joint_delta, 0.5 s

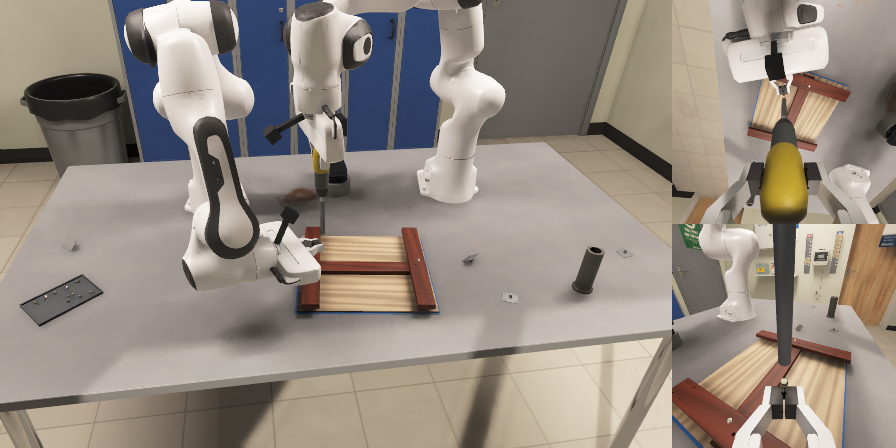R joints -5 33 10 126 72 88 23, 482 -121 898, -33 94 -7, 95 33 0, 2. L joints 73 16 -27 96 6 71 -36, 478 -111 1111, -1 4 -100, -99 -17 0, 34. Camera 1417 -241 1576, -82 14 -55, 16 99 2

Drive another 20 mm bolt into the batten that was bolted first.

R500499500501500501500498 L496516505496506489499466
